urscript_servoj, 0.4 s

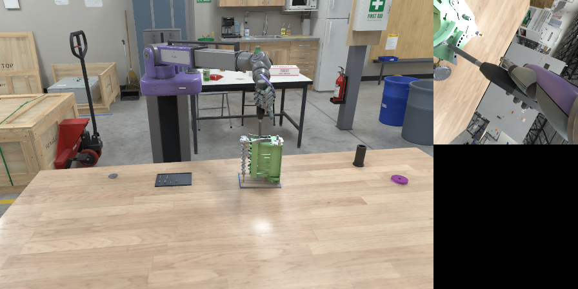R joints -37 93 254 -51 -54 -21, 824 379 329, 57 -69 -44, 69 70 -20, 0, tips 65 96 79, 21 42 87, 5 33 80, -11 29 74, -28 36 71. Torso joints 679. Base. Camera 1829 171 659, -91 7 -42, 8 100 -1
servoj([-0.6376, 1.6200, 0.254, -0.8958, -0.9357, -0.3688])
rq_move(255)
set_thumb([0.065, 0.096, 0.079])
set_index([0.021, 0.042, 0.087])
set_middle([0.005, 0.033, 0.080])
set_ring([-0.011, 0.029, 0.074])
set_little([-0.028, 0.036, 0.071])
set_torso([0.679])
set_base([0.000, 0.000, 0.0000])

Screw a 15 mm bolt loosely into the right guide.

servoj([-0.6341, 1.6199, 0.255, -0.8883, -0.9341, -0.3720])
set_thumb([0.064, 0.095, 0.080])
set_index([0.021, 0.040, 0.082])
set_middle([0.006, 0.033, 0.075])
set_ring([-0.011, 0.029, 0.069])
set_little([-0.028, 0.036, 0.068])
